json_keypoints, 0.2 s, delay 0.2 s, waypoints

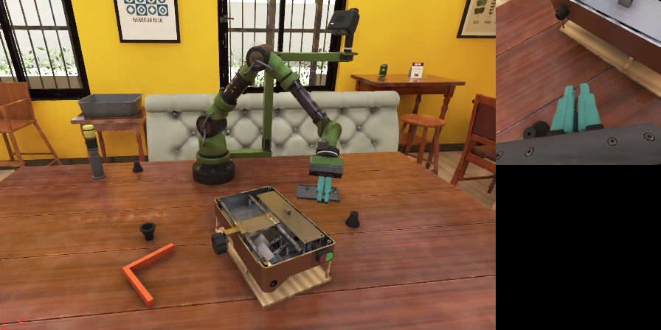R 374 306 95, 65 -25 -72, -37 -93 -1, 8. Camera 1075 -6 535, -90 12 -42, 13 99 1
{"arm": {"points": [295.7, 336.7, 181.3, 378.8, 319.5, 95.2, 368.3, 293.2, 95.0]}}

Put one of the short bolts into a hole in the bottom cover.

{"arm": {"points": [230.3, 359.8, 167.5, 289.8, 351.5, 63.1, 283.6, 332.5, 63.0]}}
